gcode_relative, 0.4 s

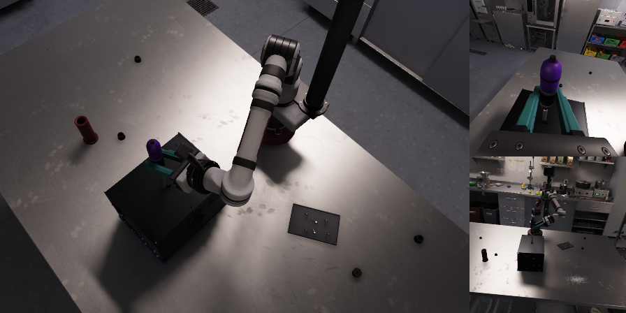R 454 15 326, 21 -86 -47, -97 -23 -1, 30. Camera 618 413 1078, -35 -33 -88, -73 68 4

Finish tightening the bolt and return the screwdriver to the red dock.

G91 G1 X0.0 Y0.0 Z0.0 A0.0 B0.0 C0.0 S0.2
